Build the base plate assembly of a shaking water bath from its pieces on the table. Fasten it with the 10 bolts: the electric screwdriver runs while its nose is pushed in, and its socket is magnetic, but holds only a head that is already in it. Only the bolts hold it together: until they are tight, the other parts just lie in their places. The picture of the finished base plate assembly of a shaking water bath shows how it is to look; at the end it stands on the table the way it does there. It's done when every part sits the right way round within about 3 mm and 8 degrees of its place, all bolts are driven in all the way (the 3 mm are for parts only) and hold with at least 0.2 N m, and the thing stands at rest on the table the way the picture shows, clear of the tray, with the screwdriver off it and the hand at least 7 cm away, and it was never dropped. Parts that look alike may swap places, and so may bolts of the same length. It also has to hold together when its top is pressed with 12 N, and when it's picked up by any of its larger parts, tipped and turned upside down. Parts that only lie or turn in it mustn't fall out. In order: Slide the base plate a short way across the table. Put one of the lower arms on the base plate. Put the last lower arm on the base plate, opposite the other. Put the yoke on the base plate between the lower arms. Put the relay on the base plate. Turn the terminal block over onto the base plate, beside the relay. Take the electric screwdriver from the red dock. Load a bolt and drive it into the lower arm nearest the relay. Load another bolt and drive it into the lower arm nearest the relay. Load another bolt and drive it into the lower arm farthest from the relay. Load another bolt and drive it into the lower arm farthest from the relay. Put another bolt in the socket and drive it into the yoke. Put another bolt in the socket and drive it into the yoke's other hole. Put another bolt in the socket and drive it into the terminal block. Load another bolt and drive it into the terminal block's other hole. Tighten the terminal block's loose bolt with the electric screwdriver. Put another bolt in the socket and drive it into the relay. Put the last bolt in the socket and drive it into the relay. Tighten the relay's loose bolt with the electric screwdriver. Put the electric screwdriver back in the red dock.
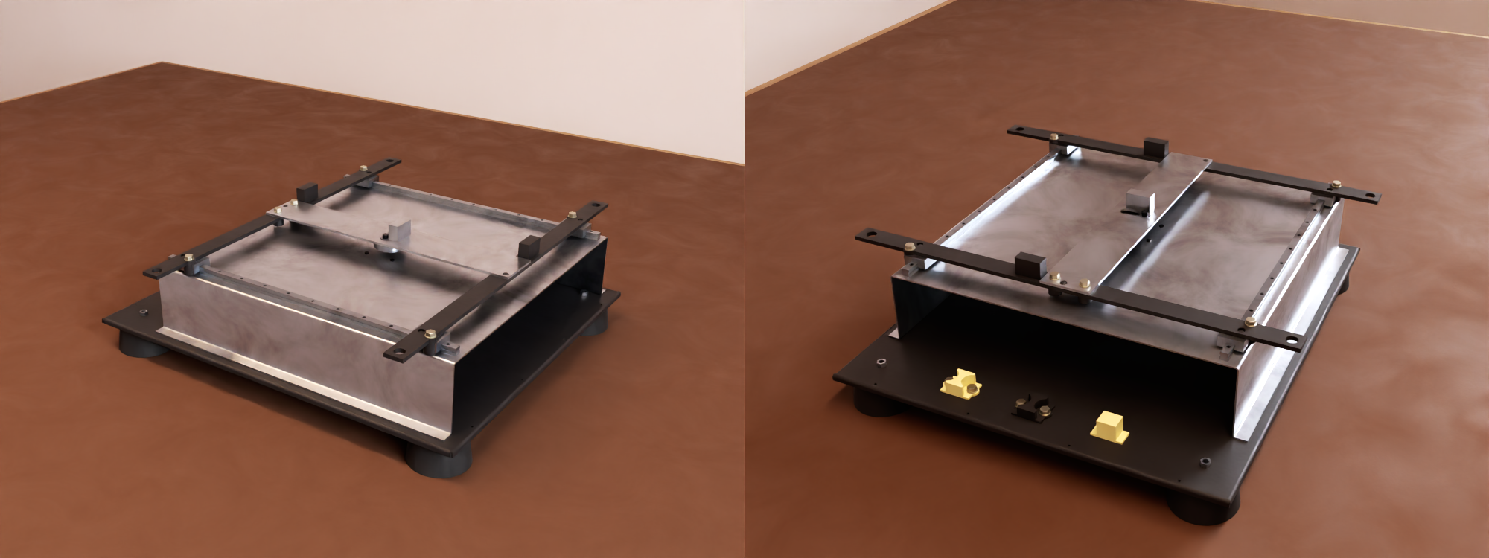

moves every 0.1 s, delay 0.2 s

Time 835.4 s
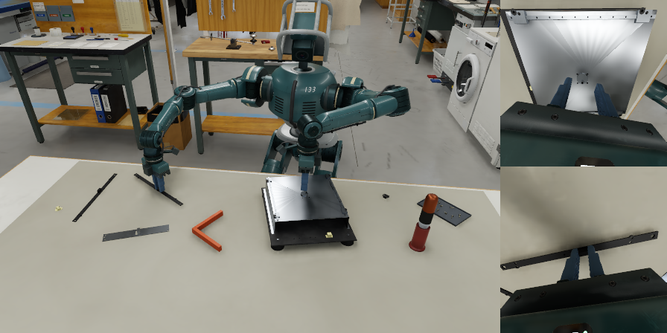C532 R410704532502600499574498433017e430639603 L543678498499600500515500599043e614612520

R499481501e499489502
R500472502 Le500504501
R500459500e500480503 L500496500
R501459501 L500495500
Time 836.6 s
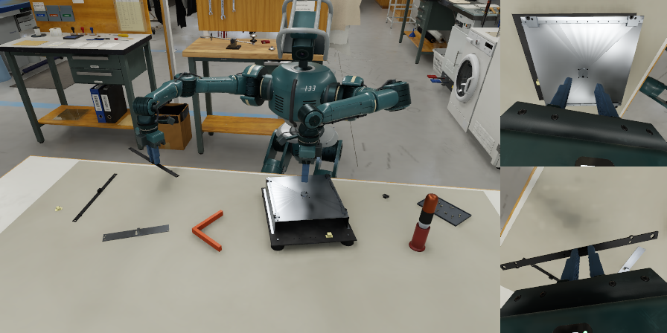C532 R410672532502600499574498433017e432625603 L543668498499600500515500599043e614608521

hold
hold
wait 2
B500500503
B500500513
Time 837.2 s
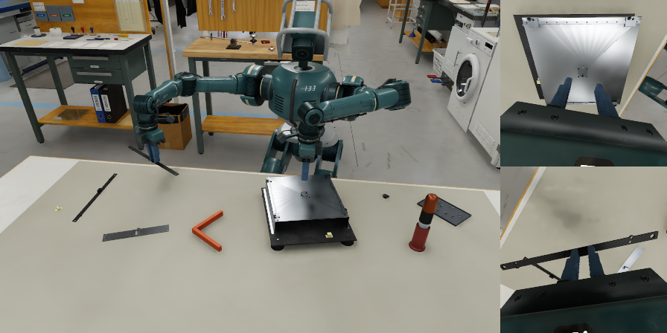C532 R410671533502600499574498433017e432624603 L543667498499600500515500599043e614608521

R500500500 B500500528
B500499543
B500499555
B500499564
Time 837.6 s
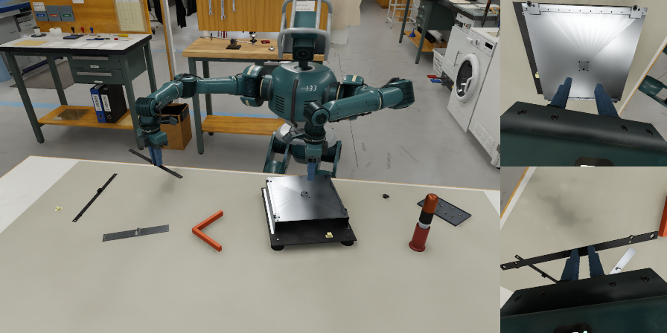C532 R415671525502600499577498437017e432624599 L549667497499600500510500599043e618608523

B501499572
B501499576
B500499576
B500499573
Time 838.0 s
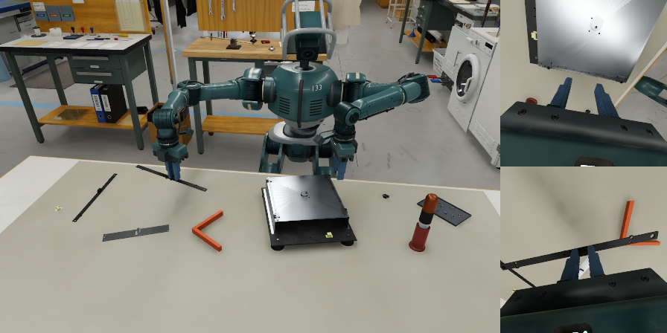C532 R440671496502600500589498455017e442624570 L577667499499600499488500599043e640608541

B500499568
B500499559
B500499548
B500499535
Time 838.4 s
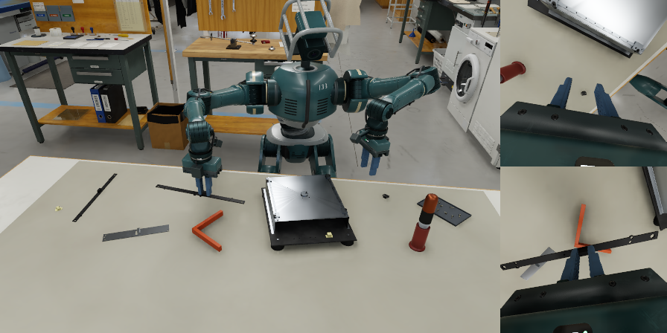C532 R467671476502600501596499473017e455624549 L602667505499600499469500595043e655608559

B500500520
hold
hold
hold
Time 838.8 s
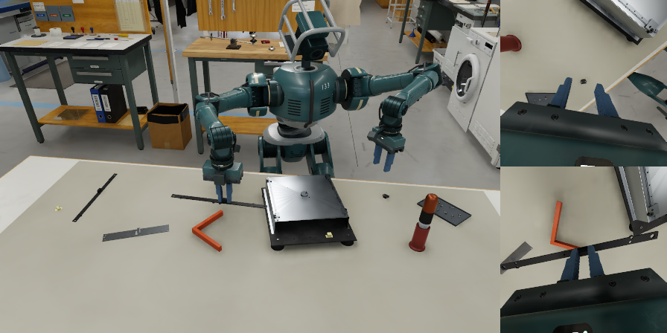C532 R478671470502600500598499480017e460624542 L610667509499600499462500593043e659608566

hold
hold
hold
hold
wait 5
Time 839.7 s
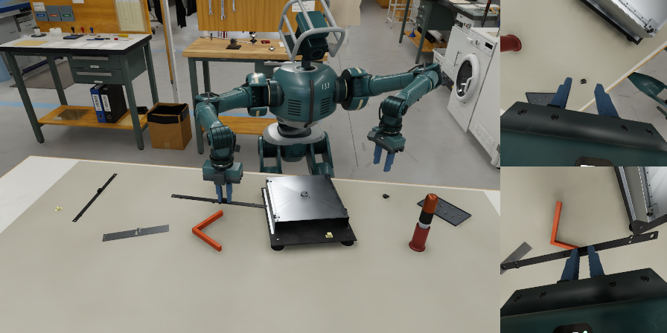C532 R477671471502600500598498480017e460624543 L610667509499600499463500593043e659608566

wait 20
R504499500500503500500
R509499501500507500500
R517498501500514500500
R522498501500521500500
R526498501500527500500
R528498501500530500500
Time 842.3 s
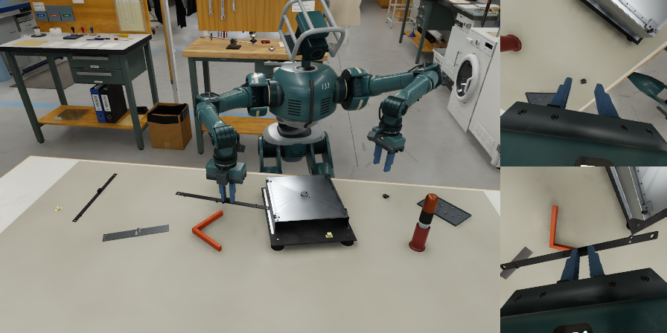C532 R482671471502600500594498466017e462624542 L610667509499600499463500593043e659608566

R527498501500531500500
R524497501500532500500
R522497501500532500500
R521498501500533500500
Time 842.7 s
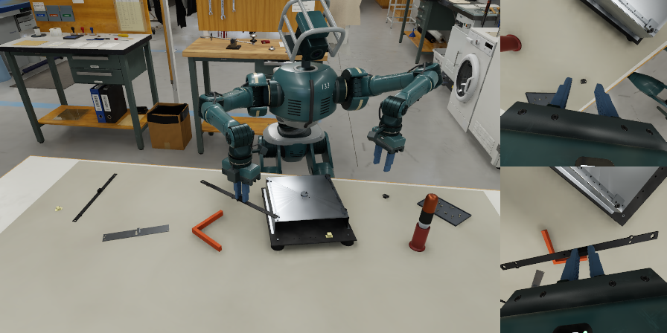C532 R493670471501600499571499430017e466623540 L610667509499600499463500593043e659608566

R522498501500533500500
R521498501500532500500
R521498501500532500500
R520499501500532500500e512494497
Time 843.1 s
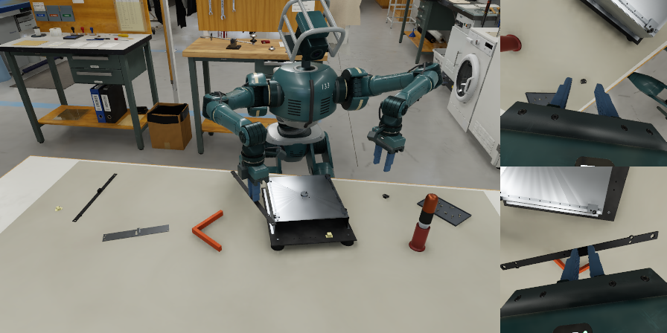C532 R503669472501600499532499405017e470622538 L610667509500600499463500593043e659608566

R521498501500533500500
R521498501500533500500
R521498502500532500500
R521498502500532500500
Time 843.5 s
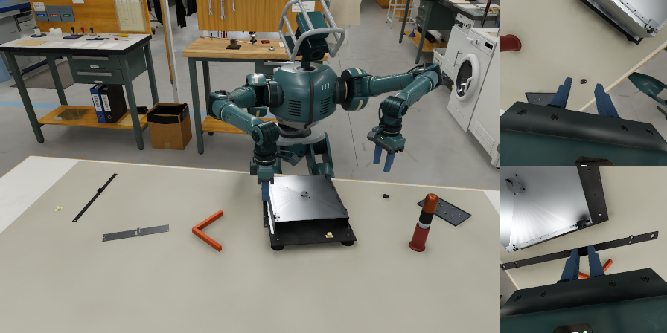C532 R512669472500600499486499401017e475620537 L610667509499600499463500593043e659608566

R521498501500532500500
R521499501500533500500
R522500500500533500500
R524501500500532500500
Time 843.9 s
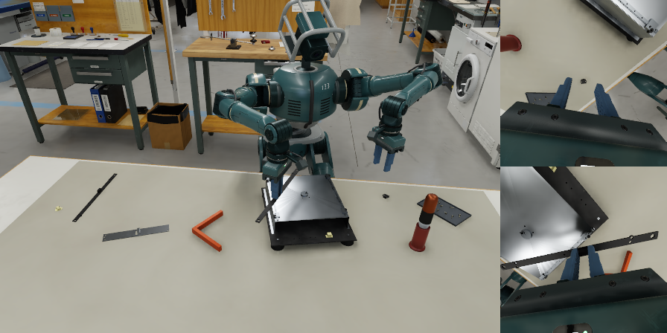C532 R520668472499600499443499418017e481619535 L610667509499600499463500593043e659608566

R524503500500532500500
R524507501500532500500
R523512501500531499500
R521516501500528499500
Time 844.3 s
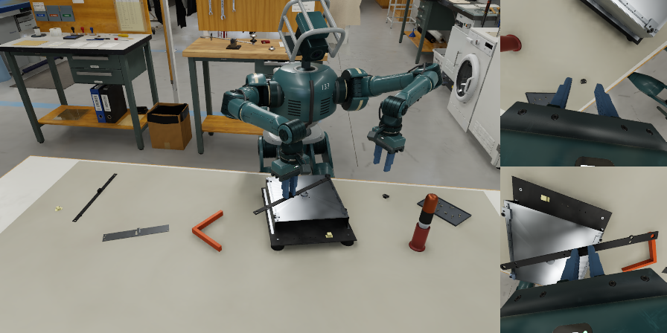C532 R530669472499600499412498452017e488619534 L610667509500600499463500593043e659608566

R516519501500522500500
R511519500499516500500
R506516499500509500500
R502511499
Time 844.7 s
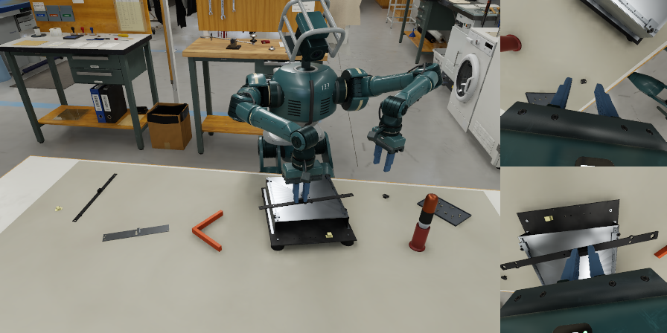C532 R538676472499600500401499487017e492622532 L610667509499600499463500593043e659608566

hold
hold
R499500500
hold
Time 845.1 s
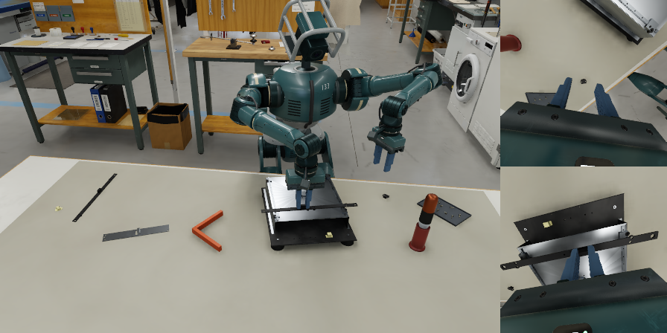C532 R539680472499600500400499492017e493624532 L610667509499600499463500593043e659608566

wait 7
R500499500500501500500
hold
hold
hold
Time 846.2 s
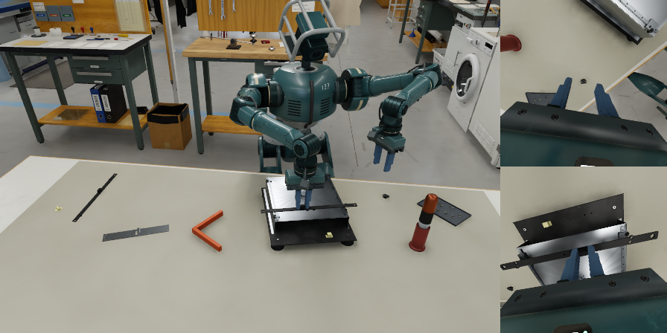C532 R539680472499600500400499493017e493624532 L610667509499600499463500593043e659608566

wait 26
R500501500
R500504500
R500507500499500500500
R500508499
R500506499
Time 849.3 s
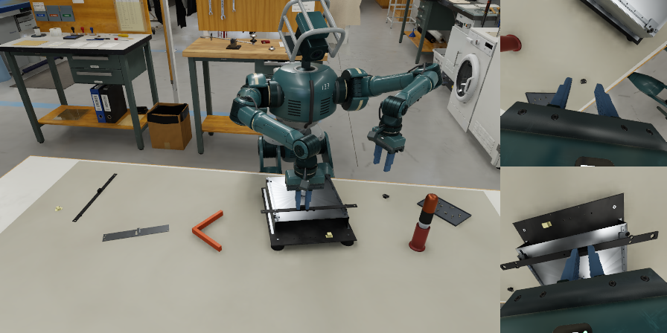C532 R539682472499600499400499493017e492624532 L610667509499600499463500593043e659608566

R501505499500500501500
R501503499
R500502500
R499502500
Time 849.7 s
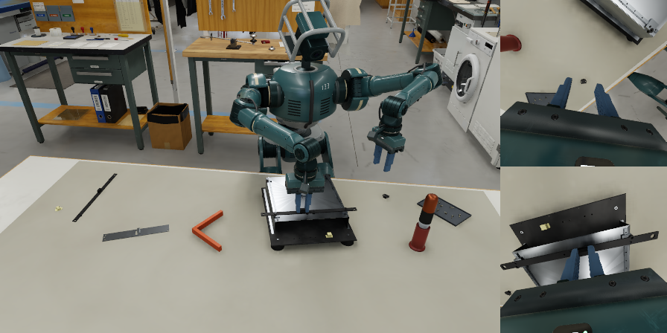C532 R539684472498600499400498493017e493625532 L610667509499600499463500593043e659608566

hold
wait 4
R500501500500500500515
R499501500500500500513
hold
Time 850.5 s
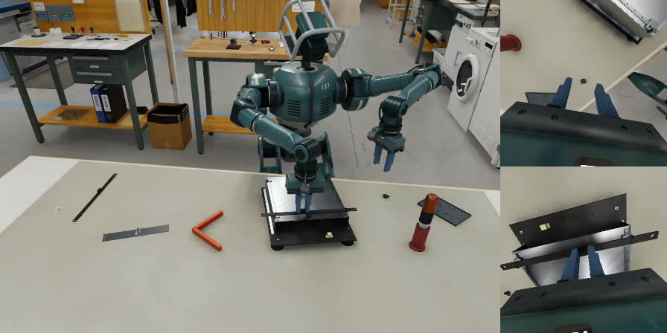C532 R539684472498600499400498493017e493625532 L610667509499600499463500593043e659608566

R500501500
R501499500
R501496500
R501490500
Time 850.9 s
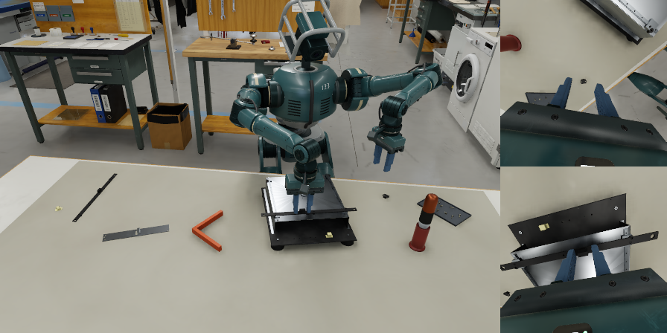C532 R539685472498600499400498493030e493625532 L610667509499600499463500593043e659608566

R501481500
R501477500
R501480500
R500487500
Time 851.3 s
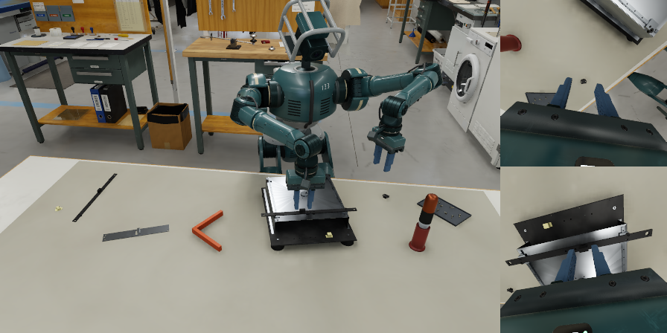C532 R539678472498600499400498493030e494623532 L610667509499600499463500593043e659608566

hold
hold
hold
hold
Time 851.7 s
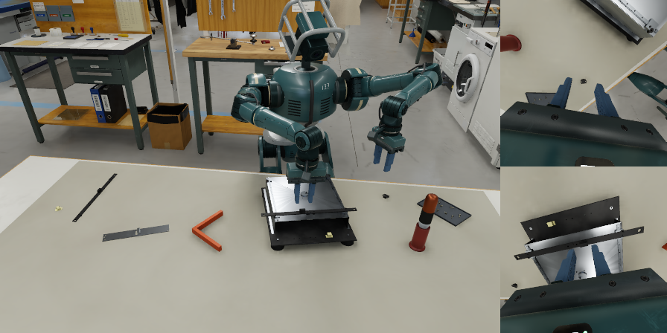C532 R539675472498600499400498493030e494621532 L610667509499600499463500593043e659608566

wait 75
R501497500
R501494501
R500488501
R498483500e502489502
R499481499
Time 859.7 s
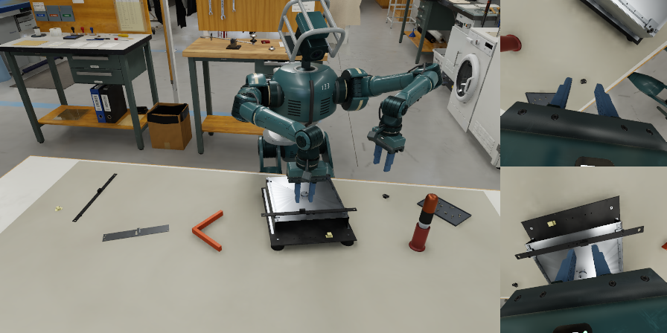C532 R540673472498600499400498493030e494621532 L610667509499600499463500593043e659608566

R499482500
R500488501
R500492500
R500497500
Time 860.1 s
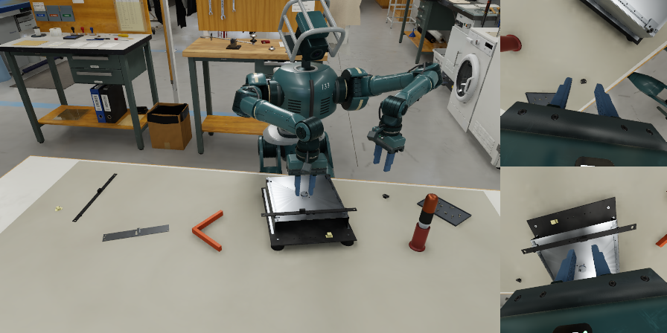C532 R539666472498600499400498493030e495616533 L610667509499600499463500593043e659608566

hold
hold
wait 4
B499497499
B498493496
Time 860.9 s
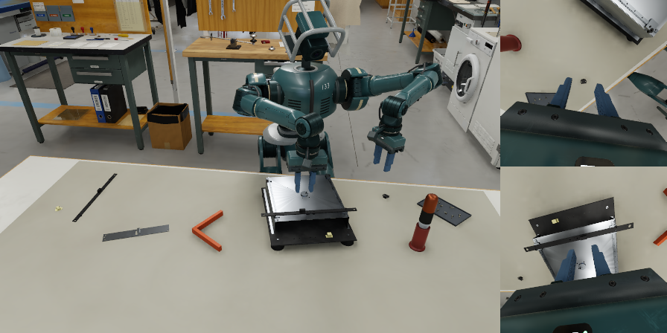C532 R539664472498600499400498493030e496616534 L610667509499600499463500593043e659608566

B497488494
B496484491
B495480490
B494477487
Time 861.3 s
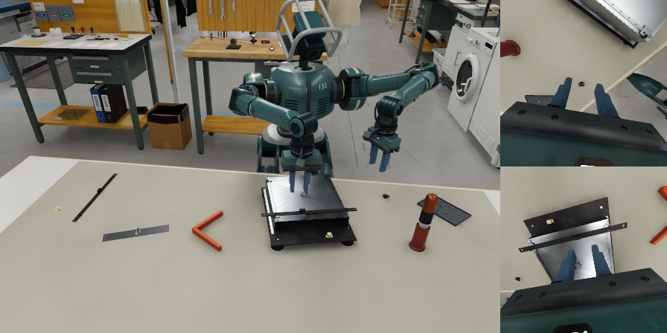C532 R532664473498600499400498494030e490616535 L604667509499600499464500593043e654608565

B493473486
B492470484
B491467483
B491465481
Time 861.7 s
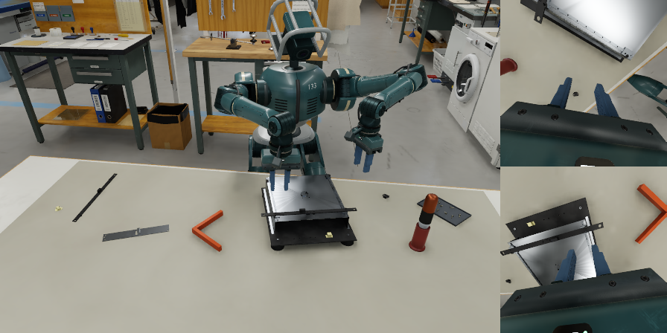C532 R515664475498600499400498498030e475616539 L588667509499600499468500595043e640608562

B490463480
B490461479
B489460479
B489460479
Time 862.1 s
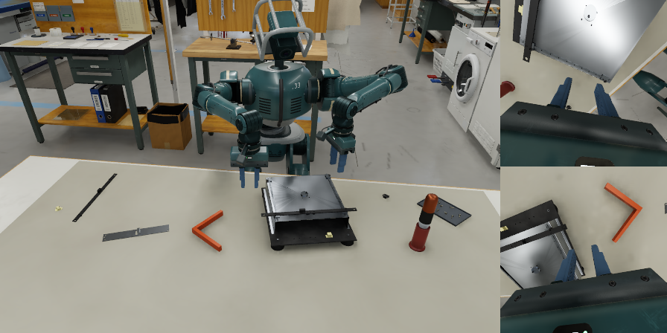C532 R494664480498600499400498503030e460616545 L568667509499600499473500596043e626608561

B489461479
B490461479
B490462480
B490464481
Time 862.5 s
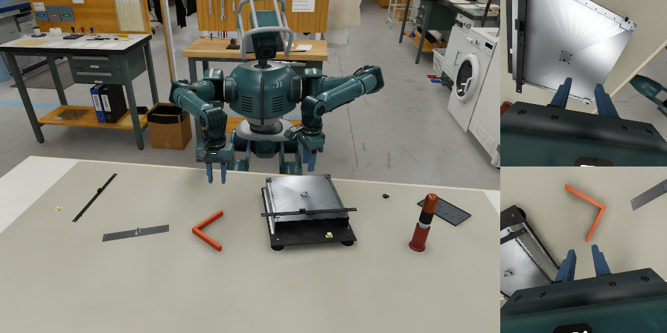C532 R466664487498600499401498510030e433616556 L541667512499600499479500598043e600608559

B491466482
B492468483
B492471485
B493474486
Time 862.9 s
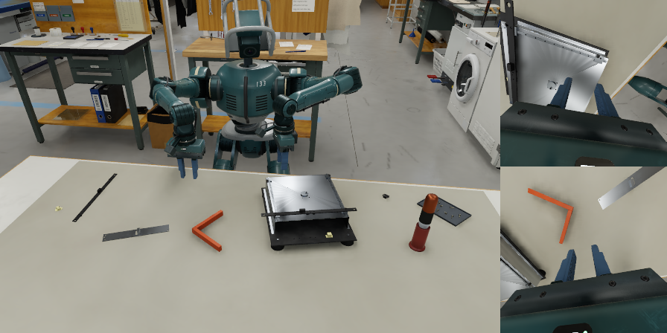C532 R443664495498600499401498515030e415616564 L520667515499600499484501599043e581608559

B494478488
B496482490
B496486493
B498490495
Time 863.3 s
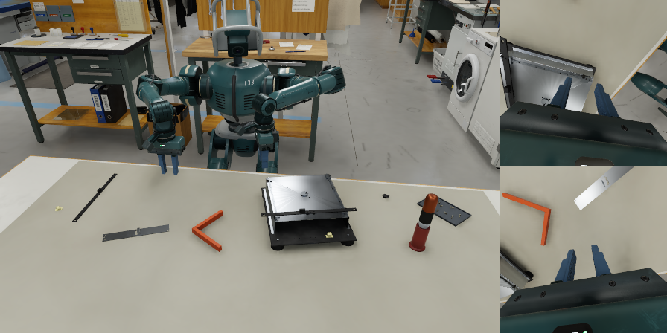C532 R429664500498600499402498519030e403616571 L507667518499600499488501599043e569608560

hold
B500498498
B500496498
B501492496
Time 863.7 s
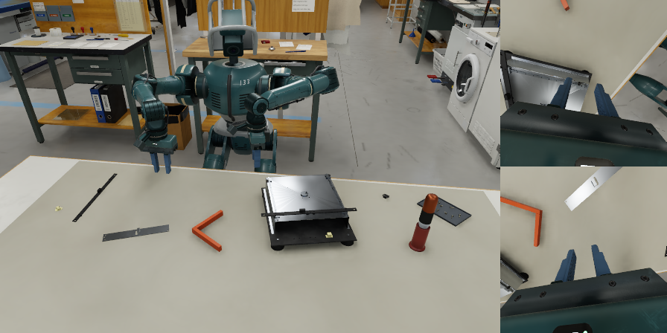C532 R425664502498600499402498520030e400616573 L503667518499600499489501599043e566608560

B503487493
B504483491
B505479489
B505475487
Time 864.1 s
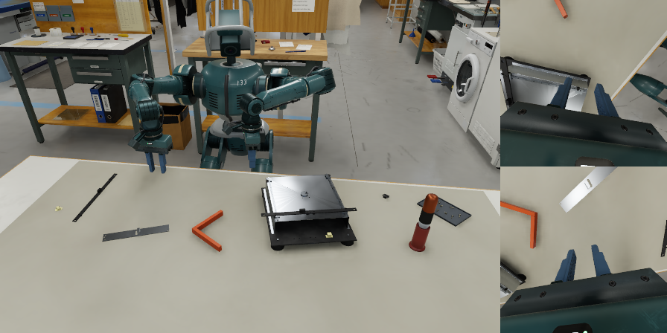C532 R419664502498600500402498521030e396616574 L497667518499600499490500600043e562608559

B506471485
B507468483
B507466482
B507465481
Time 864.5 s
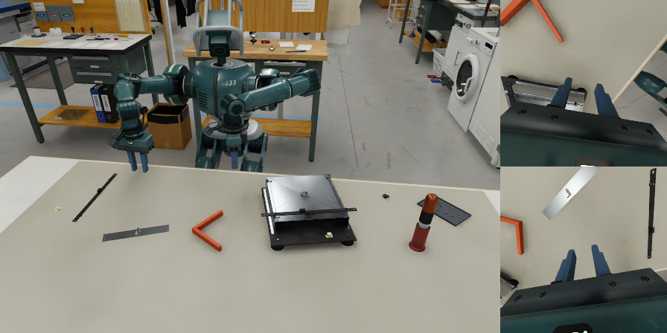C532 R400664505498600500403498526030e379616577 L479667517499600499495500600043e544608554

B508463480
B508461479
B508460479
B508460479
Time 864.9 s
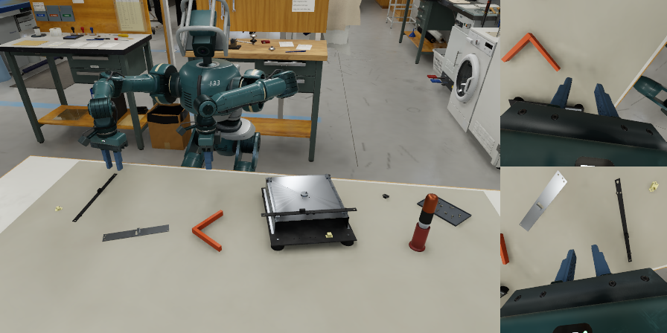C532 R376664509498600500405498531030e359616583 L456667517499600500501500600043e523608550

B508460479
B508461479
B508462480
B508464481
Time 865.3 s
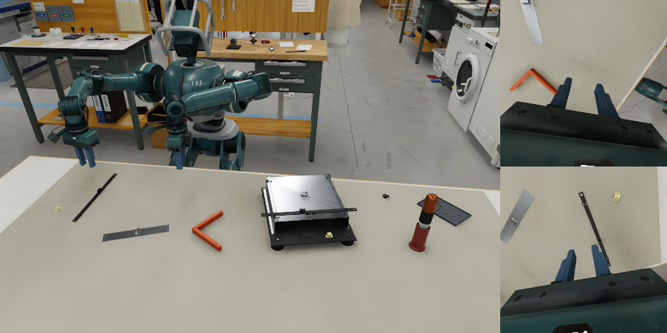C532 R351664516498600500407498537030e339616590 L431667518499600500507500600043e500608548

B507466482
B507469483
B506472485
B505475487
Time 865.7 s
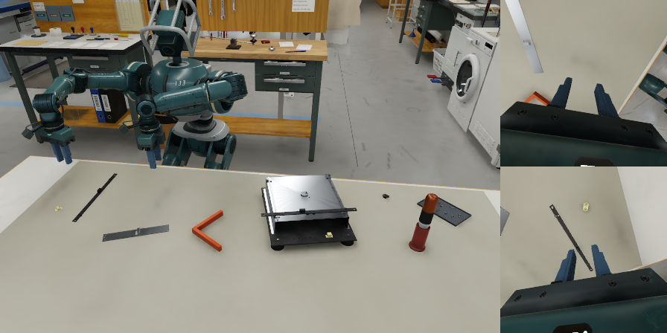C532 R330664522498600500409498542030e321616597 L409667521499600500512500599043e480608546

B504479489
B504483491
B503487493
B502492496
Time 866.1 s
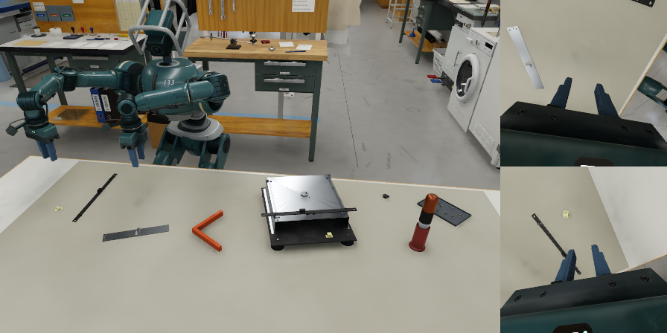C532 R316664527498600500411498545030e311616602 L396667523499600500515501599043e468608546

B501496498
hold
hold
hold
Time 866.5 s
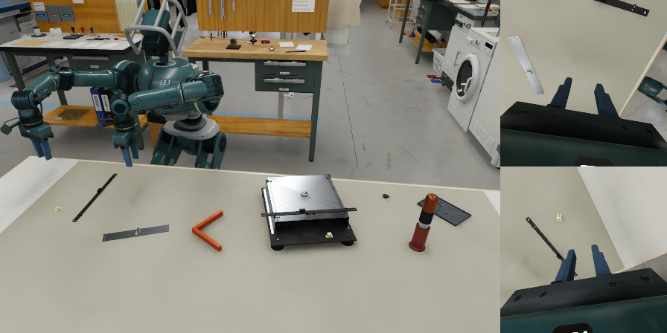C532 R313664528498600500411498546030e308616603 L393667523499600500516500599043e464608546

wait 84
R500498501 L499499500500500500503
R499494502 L497496501
R497490508 L491495502500500500493
R495486519 L480496505
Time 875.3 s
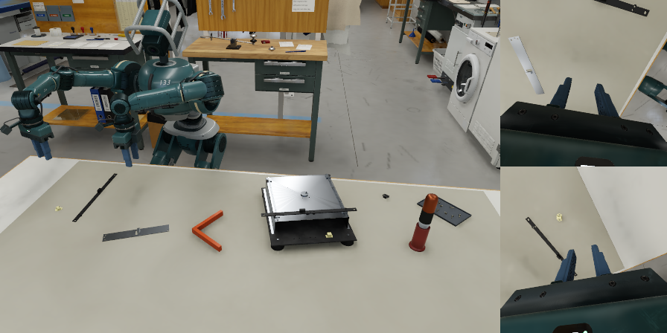C532 R313664528498600500411498546030e308615604 L392667523499600500516500599046e464608546

R492487533500499500500 L469503508500500500495
R489494546 L459513510
R488502554500498499500 L454522511500500500496
R488508557501498499500 L454527511
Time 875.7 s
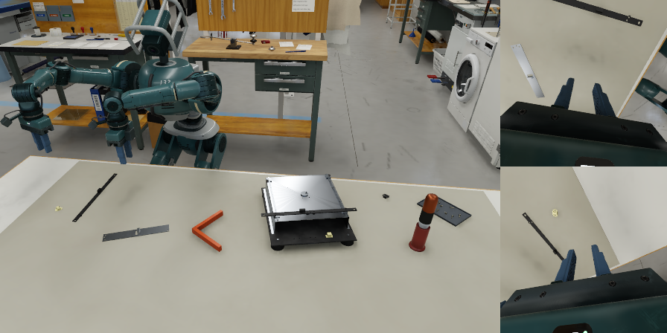C532 R311659536498600500411498545030e301612610 L385666525499600500516500599036e458607546

R488511556 L456529511
R488512552501499499500 L458531510e458514504
R489511544501499499500 L462533508499500500500
R491510536501499499500 L467535507
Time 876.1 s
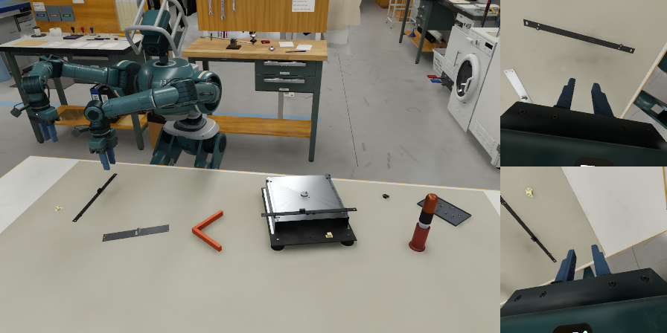C532 R306662561498600500410498543030e283613636 L364678530500600500516500599032e435614546

R493508527 L475535506
R495504517501499500500 L484531504
R498501509 L492524502
L497516500
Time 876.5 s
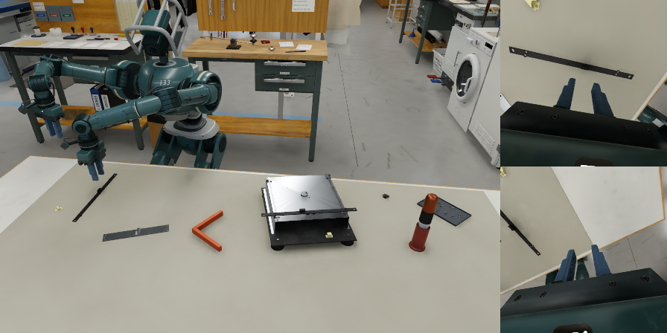C532 R303666575499600500409499542030e278616647 L352692533500600500516500599032e423622547

L499508500
L499503500
hold
hold
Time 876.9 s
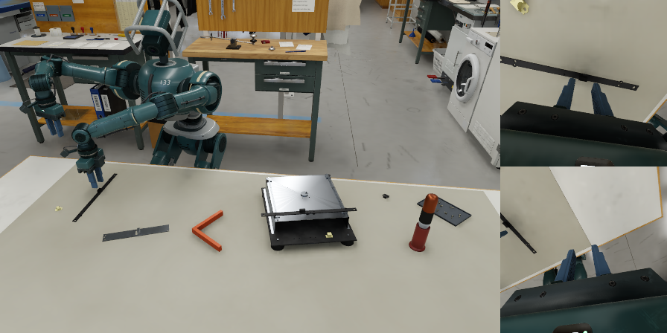C532 R302666576499600501409499541030e278616647 L350698533500600499516501599032e422625547

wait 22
L500502500
L500506500
L500511499
L499516498
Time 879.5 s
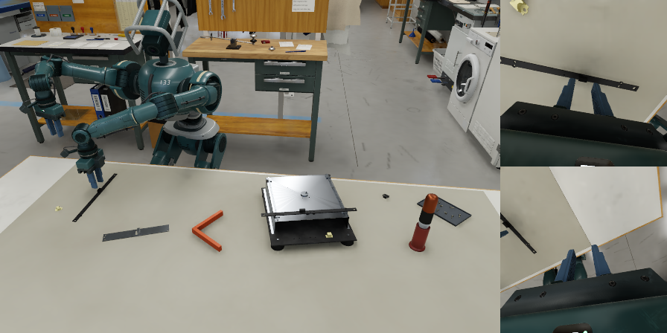C532 R302666576499600501409499541030e278616647 L350699533500600499516501599032e422625547

L499516499
L500512500
L501506501
hold
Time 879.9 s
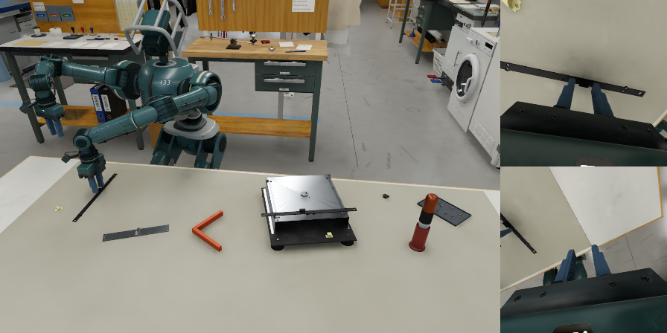C532 R302666576499600501409499541030e278616647 L350705533500600499516501599032e421629547

hold
hold
L500500500500500500468
hold
hold
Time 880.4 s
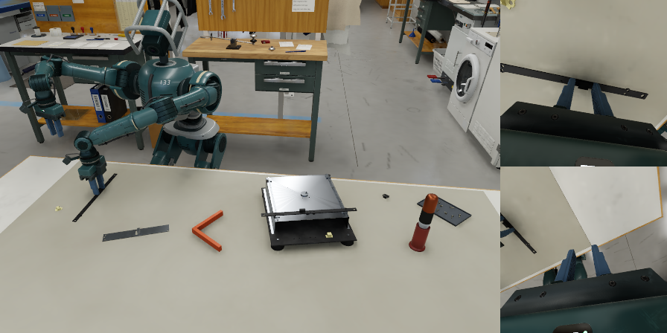C532 R302666576499600501409499541030e278616647 L350706533500600499516501599031e421629547

hold
hold
hold
hold
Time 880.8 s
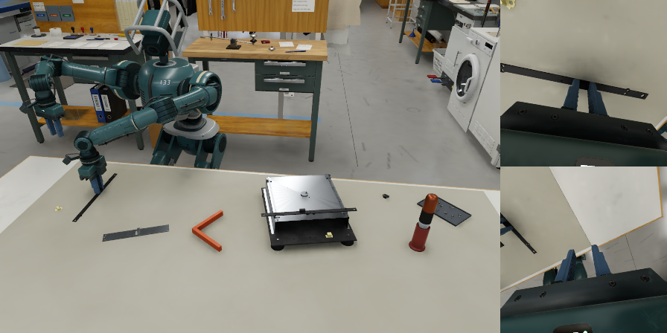C532 R302666576499600501409499541030e278616647 L350706533500600499516501599017e421629547

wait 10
L500499500
L500495500
L501488502
L504477507
L506469512
L508466518
L509468522
